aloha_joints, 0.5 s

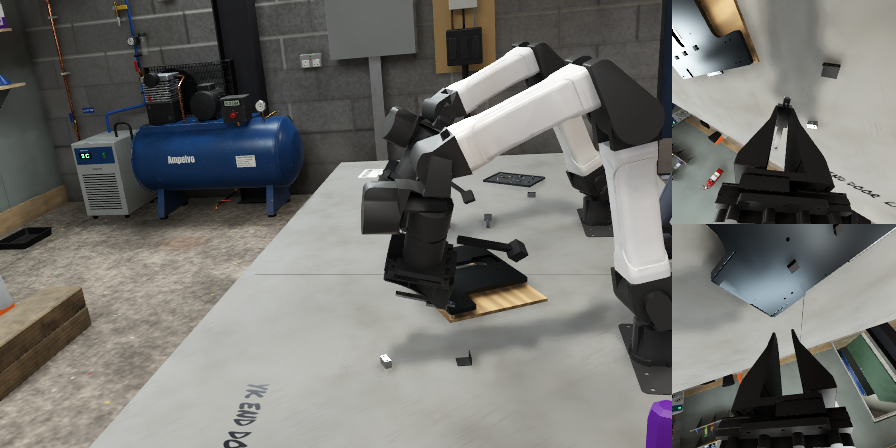R joints 29 24 87 37 93 26, 471 -61 85, 49 21 -85, -8 98 20, 20. L joints -14 9 104 60 64 -12, 365 307 94, 22 -40 -89, 4 91 -41, 16. Camera 276 1222 540, 25 -91 -32, -97 -23 -10
[-0.248, 0.154, 1.808, 1.048, 1.109, -0.208, 0.22, 0.502, 0.421, 1.521, 0.638, 1.619, 0.460, 0.27]

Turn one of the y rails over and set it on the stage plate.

[-0.155, 0.116, 1.825, 1.042, 0.976, -0.358, 0.18, 0.693, 0.421, 1.584, 0.324, 1.636, 0.664, 0.27]
